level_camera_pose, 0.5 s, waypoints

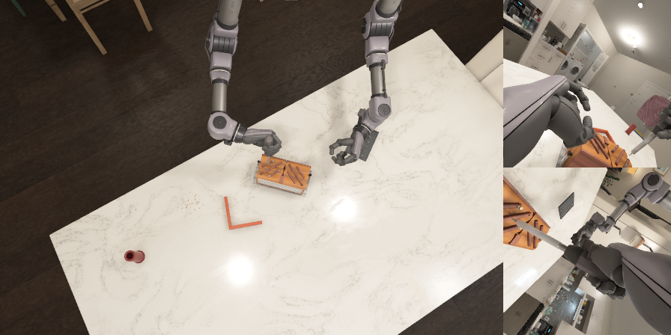R 80 1068 346, 53 17 -83, 83 7 55, 0, tips 63 97 78, 20 33 77, 5 29 63, -10 28 60, -27 40 71. L 278 1160 390, -94 22 -27, -23 17 96, 1, tips 15 -35 108, 22 -58 110, 5 -44 74, -11 -40 66, -27 -37 59. Base. Camera 1358, 0 96 29, 100 0 0
R520767336553517417583507555000t500500500i500500500m500500500r500500500l500500500 L570790347406522473477517596001t500500500i500500500m500500500r500500500l500500500 B500500500

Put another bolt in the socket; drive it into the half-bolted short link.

R516771334549524416585507552000t501498502i500500495m500501496r500501497l500500499 L570790347406522473477517596002t500501500
